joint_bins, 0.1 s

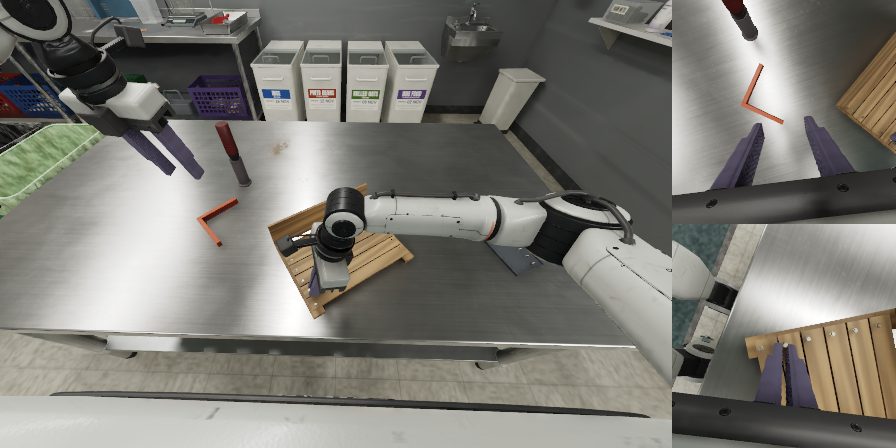R joints 71 15 -91 102 76 -74 -18, 359 59 39, -6 25 -97, 97 24 0, 6. L joints 96 60 -79 96 90 -95 27, 514 329 255, 20 -4 -98, -17 -98 1, 56. Torso joints 338. Base. Head 2 51. Camera 146 2 541, 63 2 -78, 3 -100 0

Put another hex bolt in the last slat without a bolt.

128 127 128 126 128 128 127 0 128 128 128 128 128 128 128 112 128 128 128 128 128 128
